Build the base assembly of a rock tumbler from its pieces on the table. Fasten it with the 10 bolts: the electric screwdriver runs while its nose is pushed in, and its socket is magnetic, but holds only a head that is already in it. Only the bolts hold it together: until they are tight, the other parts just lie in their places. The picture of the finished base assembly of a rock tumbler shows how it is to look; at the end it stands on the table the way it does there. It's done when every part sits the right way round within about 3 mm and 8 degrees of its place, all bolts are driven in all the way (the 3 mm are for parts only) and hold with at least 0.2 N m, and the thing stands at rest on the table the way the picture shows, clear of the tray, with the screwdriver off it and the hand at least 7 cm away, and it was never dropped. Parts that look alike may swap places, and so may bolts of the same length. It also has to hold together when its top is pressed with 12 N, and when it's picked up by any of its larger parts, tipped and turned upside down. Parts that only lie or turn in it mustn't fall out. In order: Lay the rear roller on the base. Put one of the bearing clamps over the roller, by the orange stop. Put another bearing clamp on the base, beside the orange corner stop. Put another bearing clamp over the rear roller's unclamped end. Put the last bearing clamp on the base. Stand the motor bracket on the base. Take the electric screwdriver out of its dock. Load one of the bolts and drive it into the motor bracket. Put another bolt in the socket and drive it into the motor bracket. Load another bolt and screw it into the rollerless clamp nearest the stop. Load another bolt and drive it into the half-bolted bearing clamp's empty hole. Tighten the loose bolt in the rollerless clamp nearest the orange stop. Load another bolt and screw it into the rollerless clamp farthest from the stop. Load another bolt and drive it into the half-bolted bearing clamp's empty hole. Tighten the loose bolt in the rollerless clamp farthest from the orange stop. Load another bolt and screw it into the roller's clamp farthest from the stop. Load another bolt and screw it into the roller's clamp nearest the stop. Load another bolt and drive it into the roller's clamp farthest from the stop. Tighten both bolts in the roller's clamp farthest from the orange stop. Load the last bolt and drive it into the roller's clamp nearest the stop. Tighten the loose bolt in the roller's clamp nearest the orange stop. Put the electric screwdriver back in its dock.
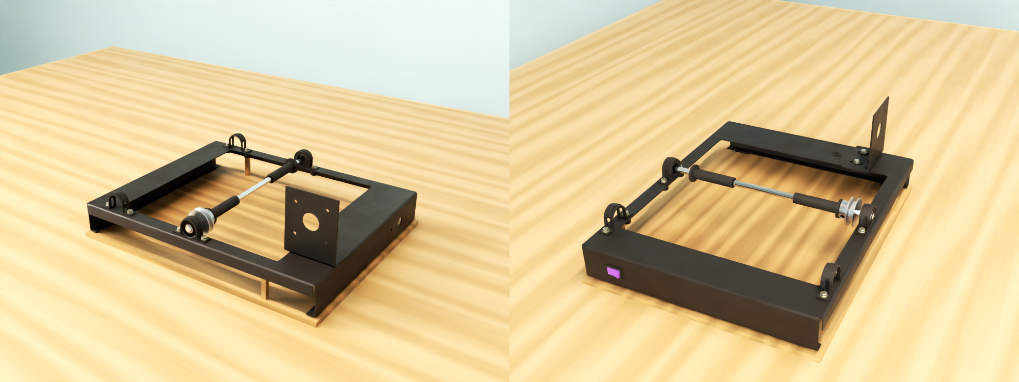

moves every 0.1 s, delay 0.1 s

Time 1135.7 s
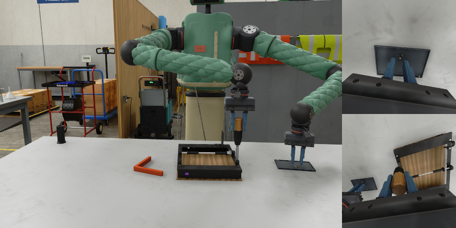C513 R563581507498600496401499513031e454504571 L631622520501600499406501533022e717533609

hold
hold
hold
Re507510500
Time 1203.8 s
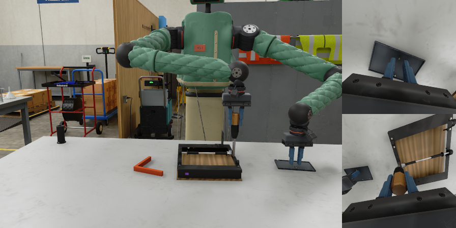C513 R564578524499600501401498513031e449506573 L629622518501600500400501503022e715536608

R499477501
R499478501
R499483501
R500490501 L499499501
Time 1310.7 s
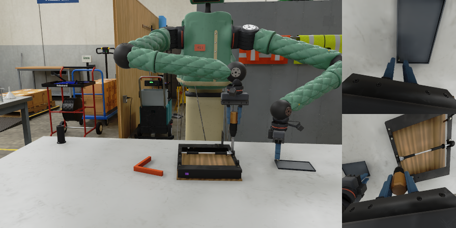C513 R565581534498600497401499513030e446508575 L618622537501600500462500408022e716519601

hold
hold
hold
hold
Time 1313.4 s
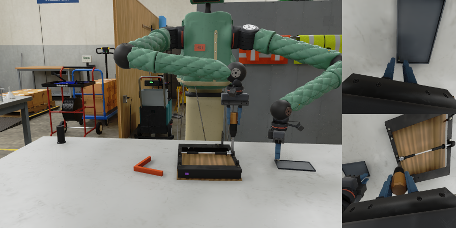C513 R565581534498600496401499513030e446508575 L618622537501600500462500408022e716519601

R499492502
hold
hold
hold
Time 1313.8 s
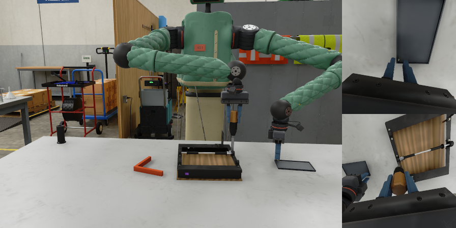C513 R565579534498600496401499513030e446507575 L618622537501600500462500408022e716519601

hold
hold
R499496500
R500488501
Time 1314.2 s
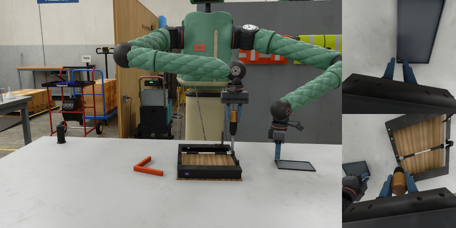C513 R565579534498600496401499513030e446507575 L618622537501600500462500408022e716519601

R500480499
R499479490501500500500
R498484481502500500500
R498498479503500500500
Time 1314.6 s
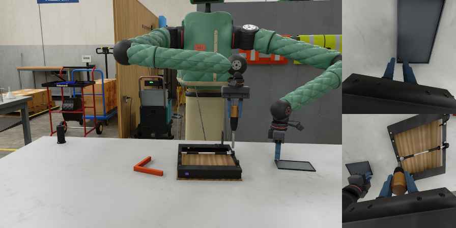C513 R565572530498600498401498513030e447503574 L618621537501600500462500408022e716519601

R499508482503501500500
R499512488
R498508493501500499500
R498503498
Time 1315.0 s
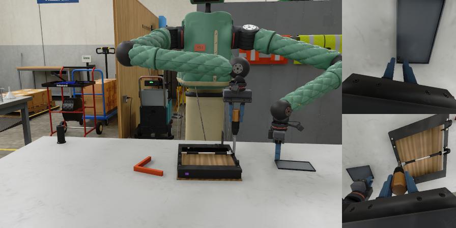C513 R564577523499600501401498513030e449506573 L618622537501600500462500408022e716519601

hold
hold
hold
hold
hold
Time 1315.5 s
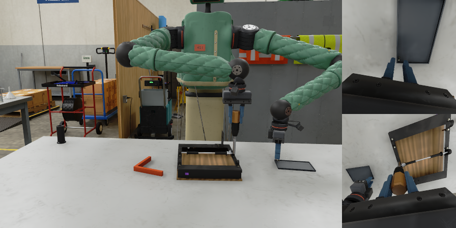C513 R564577523499600502401499513030e449506573 L618622537501600500462500408022e716519601

hold
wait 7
R499500501
R499503502
R499505502
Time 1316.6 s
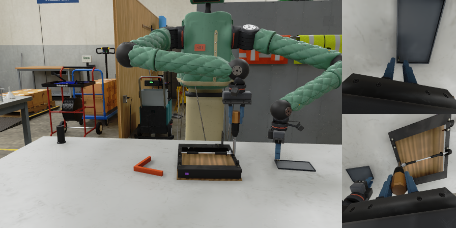C513 R564578523499600502401499513030e449507573 L618622537501600500462500408022e716519601

R499504502
R499503502
R500502502
R499504502
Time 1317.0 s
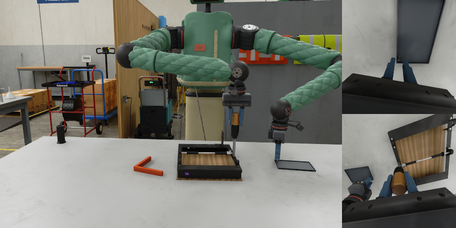C513 R564580523499600501401498513030e449507574 L618622537501600500462500408022e716519601

R498503502
hold
R498501502
R499502500500500500500
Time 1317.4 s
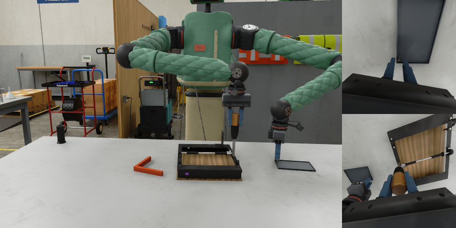C513 R564580524499600502401499513030e449508574 L618622537501600500462500408022e716519601

hold
R499501500
R500502500
hold
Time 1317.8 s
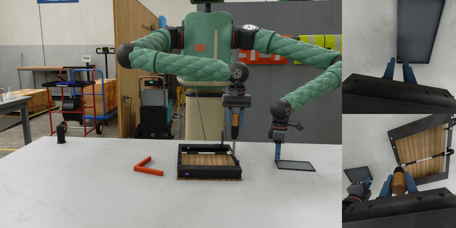C513 R564581523498600503401498513030e450508574 L618622537501600500462500408022e716519601

R499501501
R498502501
hold
hold
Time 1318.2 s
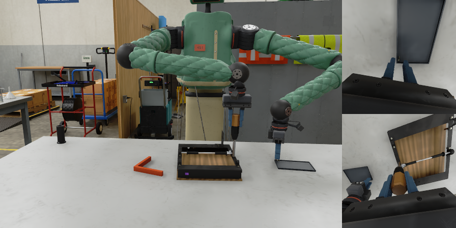C513 R564581524499600502401498513030e450508574 L618622537501600500462500408022e716519601

hold
R499502501
hold
hold
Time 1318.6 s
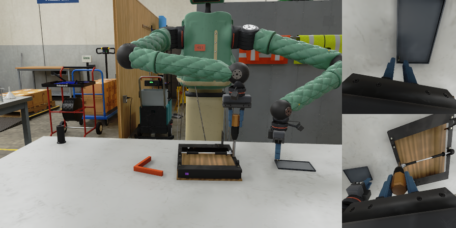C513 R564581524498600502401498513030e450508574 L618622537501600500462500408022e716519601

hold
hold
R499502501
hold
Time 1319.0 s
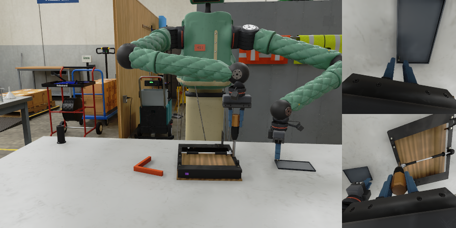C513 R564581524498600502401498512030e450508574 L618622537501600500462500408022e716519601

R499502500
hold
hold
hold
R498502501
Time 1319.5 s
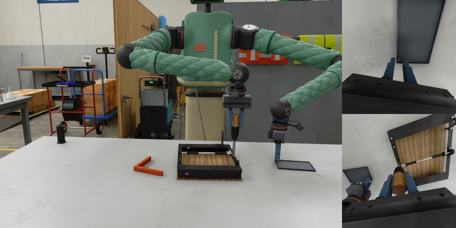C513 R564581524498600502401498513030e450508574 L618622537501600500462500408022e716519601

hold
hold
hold
hold
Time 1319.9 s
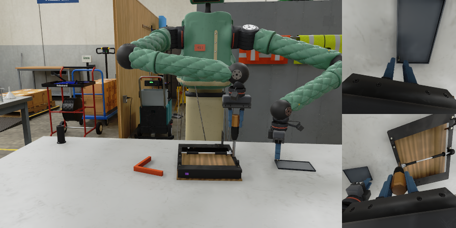C513 R564581524499600502401498513030e450508574 L618622537501600500462500408022e716519601

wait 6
R499500501
R499497501
R499499501
R499504501
R499505501
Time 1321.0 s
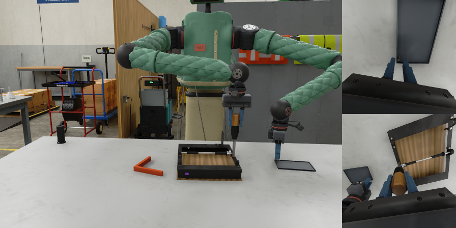C513 R564581524498600502401498513030e450508574 L618622537501600500462500408022e716519601

hold
R499499500
R499496500
R499499500
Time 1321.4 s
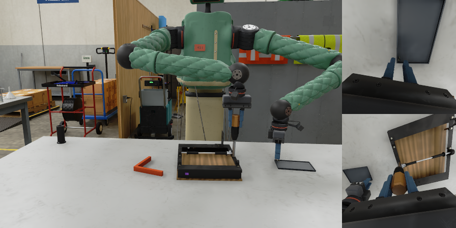C513 R564581524498600502401498513030e450508573 L618622537501600500462500408022e716519601

R499504501
R499504501
hold
R499500500
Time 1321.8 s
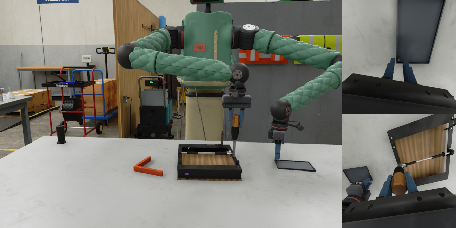C513 R564581524498600502401498512030e450508574 L618622537501600500462500408022e716519601

R499497500
R499499500
R499504501
R499505501
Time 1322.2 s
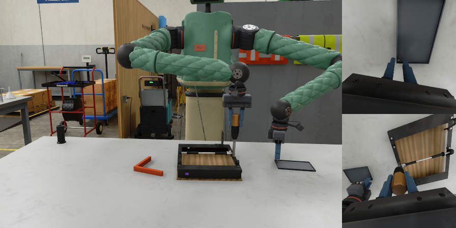C513 R564581523498600503401498513030e450508573 L618622537501600500462500408022e716519601

R499503501
R499499501
R499496501
R499499501
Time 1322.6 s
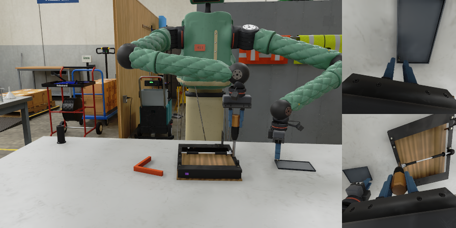C513 R564581524498600502401498513030e450508573 L618622537501600500462500408022e716519601

R499504501
R499505502
hold
R499500501
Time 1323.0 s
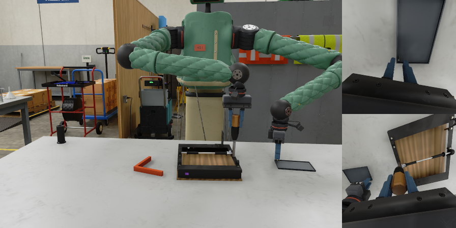C513 R564582524498600501401498513030e450508574 L618621537501600500462500408022e716519601

R499497500
R499499500
R498504500
R498505501
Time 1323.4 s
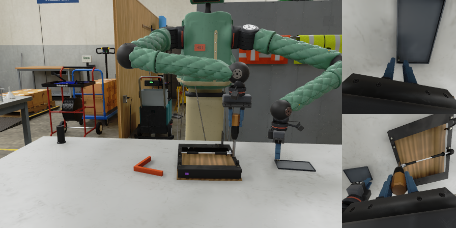C513 R564581524498600502401498513030e450508574 L618622537501600500462500408022e716519601

hold
hold
hold
hold
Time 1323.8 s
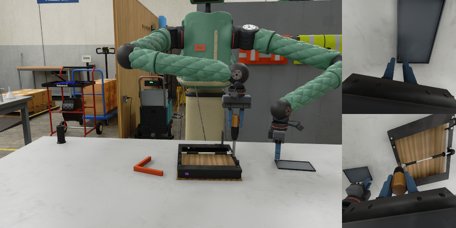C513 R564582524499600502401498513030e450508574 L618622537501600500462500408022e716519601

hold
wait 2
R501499499500500502500
R502496498501500503500
R498497498502500499500
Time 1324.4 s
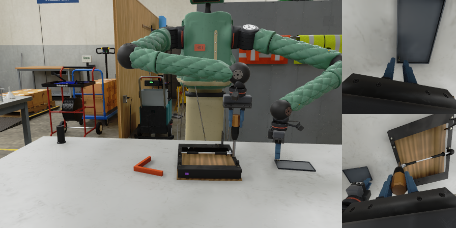C513 R565581523496600504401496513030e452507573 L618622537501600500462500408022e716519601

R493498499501500495500
R495498500500500498500
R502497500500500504500
R502497499500500503500
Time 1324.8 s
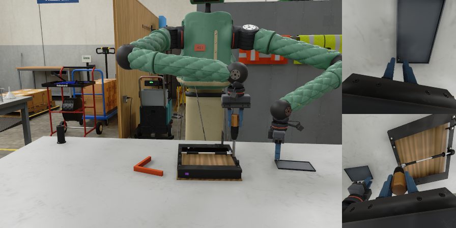C513 R564581522498600506401498513030e451508573 L618621537501600500462500408022e716519601

R496497500500500497500
R496497501500501498500
R502496501499500504500
R501496501499500502500
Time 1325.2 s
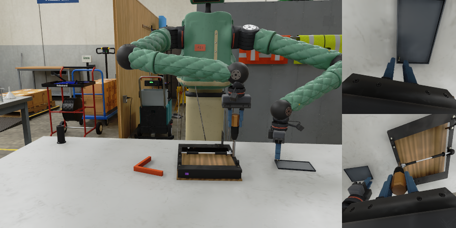C513 R565581522498600506401497513030e452508573 L618621537501600500462500408022e716519601

R495496500500500496500
R494496501
R499496501500500501500
R503496501
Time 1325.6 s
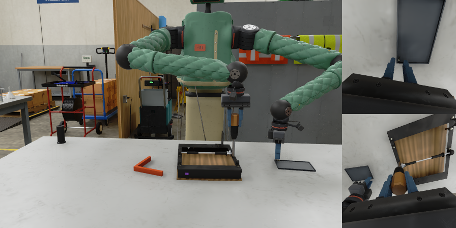C513 R563580522500600506401499513030e449508574 L618621537501600500462500408022e716519601

R503497501500500502500
hold
hold
R498498502
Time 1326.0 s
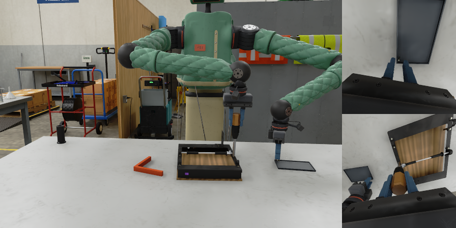C513 R564579522498600506401497513030e451507573 L619622537501600500462500408022e716519601

R498497502
R499489501
R499480502
R500478511498500500500
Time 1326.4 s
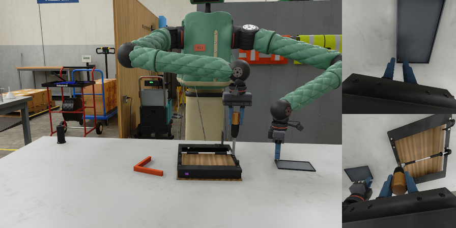C513 R564576522498600506401498513030e450506573 L618622537501600500462500408022e716519601

R500483522496500500500
R500494524495500500500
R501505522495500500500
R501512517496500500500
